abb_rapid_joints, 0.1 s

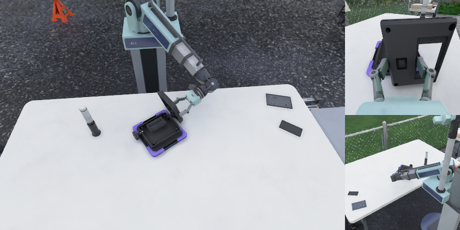R joints -40 65 72 71 -69 -95 116, 569 154 97, 42 -86 -29, -90 -44 2, 70. Torso joints 685. Base. Camera 1258 71 949, -61 5 -79, 9 100 0
MoveAbsJ [-39.6,65.4,72.2,71.4,-68.6,-94.6,116.2], vmax, fine, tool0;
g_MoveTo 69.9;
Set_torso [684.9];
Set_base [0.0,0.0,0.0];

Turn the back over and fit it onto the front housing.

MoveAbsJ [-40.3,69.6,68.5,67.7,-62.5,-96.2,111.7], vmax, fine, tool0;
g_MoveTo 55.0;
